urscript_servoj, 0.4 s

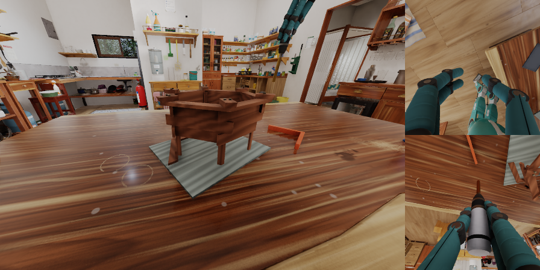R joints -32 98 78 71 -88 97 85, 375 -688 357, 34 -11 -93, 22 97 -3, 18, tips 0 -8 154, 12 30 158, -12 25 157. L joints 55 105 -19 88 104 -104 133, 419 524 291, 0 0 -100, 55 -83 0, 33, tips 0 26 146, 12 -24 147, -12 -24 146. Torso joints 426. Base. Head -44 25. Camera 169 -64 232, 65 -63 -42, -69 -72 0
servoj([-0.5556, 1.7052, 1.3658, 1.2478, -1.5421, 1.6967, 1.4893]) # right
rq_move(218) # right
set_thumb([0.000, -0.008, 0.154]) # right
set_index([0.012, 0.030, 0.158]) # right
set_middle([-0.012, 0.025, 0.157]) # right
servoj([0.9603, 1.8319, -0.3277, 1.5440, 1.8221, -1.8224, 2.3289]) # left
rq_move(188) # left
set_thumb([0.000, 0.026, 0.146]) # left
set_index([0.012, -0.024, 0.147]) # left
set_middle([-0.012, -0.024, 0.146]) # left
set_torso([0.426])
set_base([0.000, 0.000, 0.0000])
set_head([-0.7665, 0.4347])

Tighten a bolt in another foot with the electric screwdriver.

servoj([-0.4794, 1.7520, 1.3945, 1.3878, -1.4035, 1.7885, 1.3060]) # right
rq_move(248) # right
set_thumb([0.001, 0.059, 0.104]) # right
set_index([0.012, -0.031, 0.136]) # right
set_middle([-0.012, -0.028, 0.138]) # right
servoj([0.9591, 1.8337, -0.3271, 1.5434, 1.8243, -1.8206, 2.3279]) # left
set_base([0.000, 0.000, -0.0004])
